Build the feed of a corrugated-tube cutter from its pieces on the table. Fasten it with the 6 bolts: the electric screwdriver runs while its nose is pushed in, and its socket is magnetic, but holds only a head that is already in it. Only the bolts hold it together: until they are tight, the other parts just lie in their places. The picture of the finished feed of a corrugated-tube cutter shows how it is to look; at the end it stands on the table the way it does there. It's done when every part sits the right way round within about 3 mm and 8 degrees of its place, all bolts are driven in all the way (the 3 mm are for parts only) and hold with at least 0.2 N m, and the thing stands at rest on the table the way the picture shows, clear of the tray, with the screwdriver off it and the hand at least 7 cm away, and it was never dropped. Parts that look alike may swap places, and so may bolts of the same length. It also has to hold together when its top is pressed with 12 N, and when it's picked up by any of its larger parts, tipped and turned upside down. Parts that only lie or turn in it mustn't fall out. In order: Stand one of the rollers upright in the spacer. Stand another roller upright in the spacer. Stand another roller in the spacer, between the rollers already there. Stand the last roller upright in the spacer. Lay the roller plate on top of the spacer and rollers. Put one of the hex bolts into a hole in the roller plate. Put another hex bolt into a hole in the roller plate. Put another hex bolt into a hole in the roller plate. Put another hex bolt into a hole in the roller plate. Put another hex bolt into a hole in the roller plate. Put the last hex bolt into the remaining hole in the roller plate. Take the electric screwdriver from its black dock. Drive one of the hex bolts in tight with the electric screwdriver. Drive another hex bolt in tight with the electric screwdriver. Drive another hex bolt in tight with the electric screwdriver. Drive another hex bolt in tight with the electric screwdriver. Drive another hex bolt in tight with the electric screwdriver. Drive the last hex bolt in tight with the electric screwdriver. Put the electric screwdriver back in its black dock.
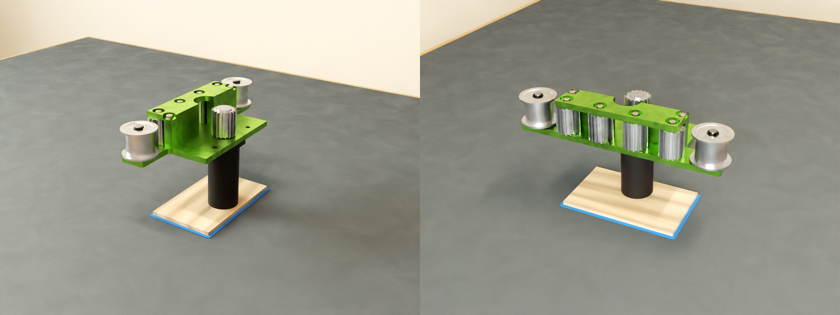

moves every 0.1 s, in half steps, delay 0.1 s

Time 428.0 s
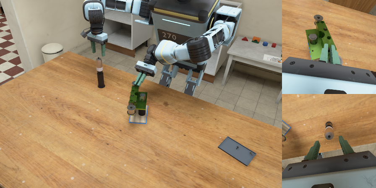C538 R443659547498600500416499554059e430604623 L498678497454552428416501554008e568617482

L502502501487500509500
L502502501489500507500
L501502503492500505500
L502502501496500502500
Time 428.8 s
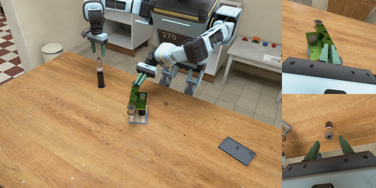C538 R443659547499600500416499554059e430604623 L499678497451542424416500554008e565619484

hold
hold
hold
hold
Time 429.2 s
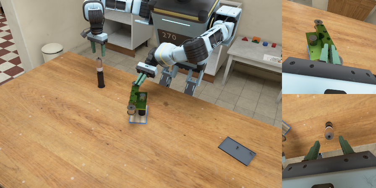C538 R443659547499600500416499554059e430604623 L499678497451542424416500554008e565619484

hold
hold
L500502500501500498515
L500500500501500498505
Le495488504
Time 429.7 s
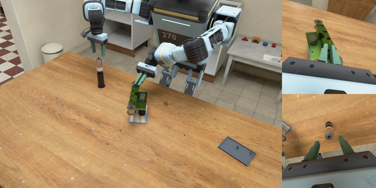C538 R443659547499600500416499554059e430604623 L499678497451543424416501554017e565619484

L500498500
L500498500
hold
hold
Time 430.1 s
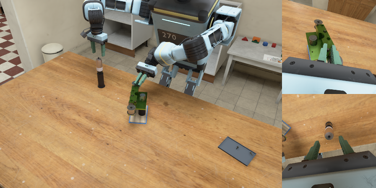C538 R443659547499600500416499554059e430604623 L499678497452543424416501554013e565617485

hold
hold
hold
hold
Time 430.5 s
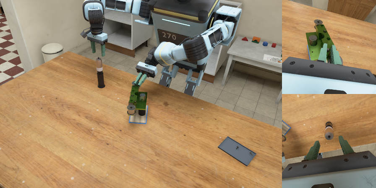C538 R443659547499600500416499554059e430604623 L499678497452543424416501554013e565617485

hold
hold
hold
hold
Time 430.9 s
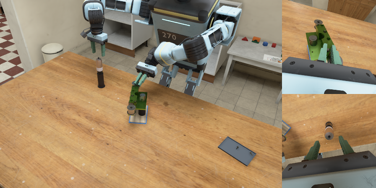C538 R443659547499600500416499554059e430604623 L499678497452543424416501554013e565617485

hold
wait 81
L500496500e495488504
L498490499e491474506
L498478499e492460509
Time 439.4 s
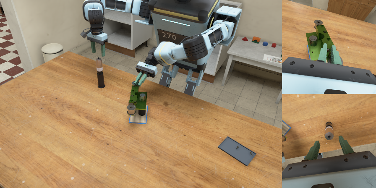C538 R443659547499600500416499554059e430604622 L498677497451543424416501554013e564614485

L500468500e494450510
L500456500e495440511
L502452501
L500448500
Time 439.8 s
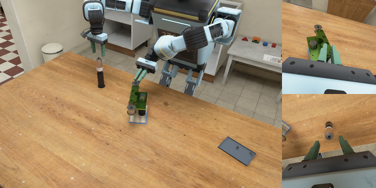C538 R443659547499600500416499554059e430604622 L498668497451543424416501554013e563603487

L501452498e510466499
L500464500
L500474500
L500488500
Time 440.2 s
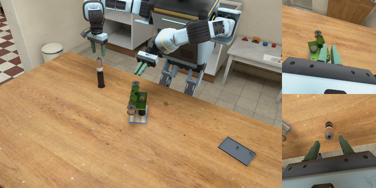C538 R443659547499600500416499554059e430603623 L499660497451543424416501554013e566597486

hold
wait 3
B500501500
B500505500
B500511500
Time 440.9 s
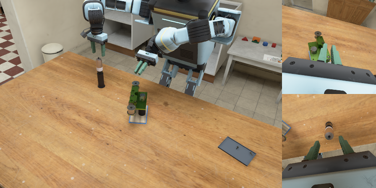C538 R443659547499600500416499554059e431603622 L499659497452543424416501554013e566597486

B500518500
B500524501
B500528501
B500531500
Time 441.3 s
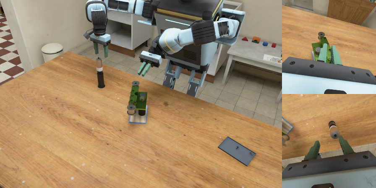C538 R449659543499600500416499554059e437603619 L505659493452543424416501554013e572597482

B499534500
B499535500
B500535501
B500533501
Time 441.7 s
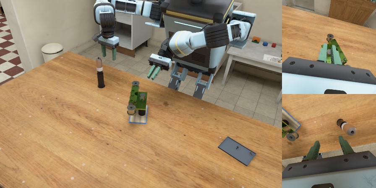C538 R461659535499600500416499554059e449603611 L517659486452543424416501554013e584597475

R497502501 B500531500
B500528500
B500523500
B500517500
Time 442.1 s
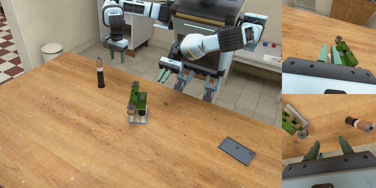C538 R474659527498600500416499554059e462603602 L530659477452543424416501554013e598597466

B500511500
B500505500
hold
hold
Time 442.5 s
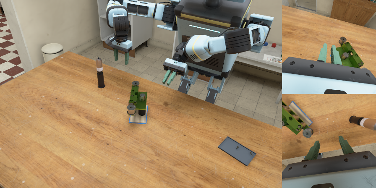C538 R477659524498600500416499554059e465603600 L533659475452543424416501554013e600597464

hold
hold
hold
hold
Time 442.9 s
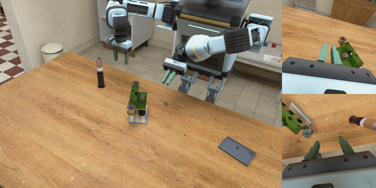C538 R477659525499600500416499554059e465603600 L533659475452543424416501554013e600597464

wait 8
L501498498
L504494498499502497500
L510488495500504493500
L518480490502508489500
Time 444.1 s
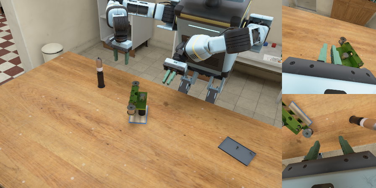C538 R477659525499600500416499554059e465604600 L533659475452543424416502554013e601597464

L524470484502510485505
L533462478503514481500
L541456472503516476500
L550452465503520473500e591438475
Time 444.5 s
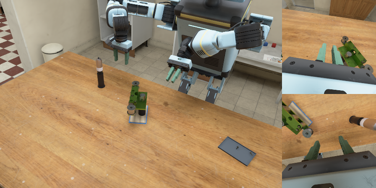C538 R477659525499600500416499554059e465604600 L540652471451551429422511562018e614586458

L555454461502522471500
L558456461504524472500
L561460460504524472500
L564462458503526473505e620468493
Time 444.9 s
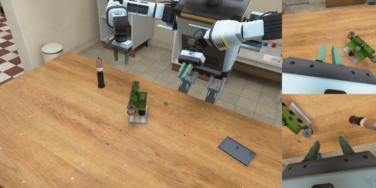C538 R477659525499600500416499554059e465603600 L552642463452563439438525574018e638576454

L567468457504526474504
L569476458504526474500
L572484458504528474500e615530494
L571490455503530476500
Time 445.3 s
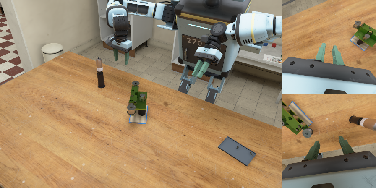C538 R477659525499600500416499554059e465603600 L567635454454574450459533585022e664575453

L572496453505530477500
L569500454504530479500e589548504
L572512453504530479505
L570520452504532479500
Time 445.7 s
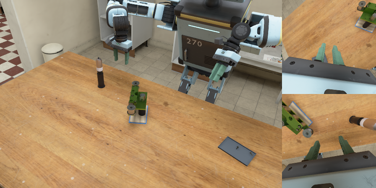C538 R477659525499600500416499554059e465603601 L582635444457582463485534593023e685586454

L568526453506532480496
L564532455506532483500
L562538459505534484500
L562546461505534484500
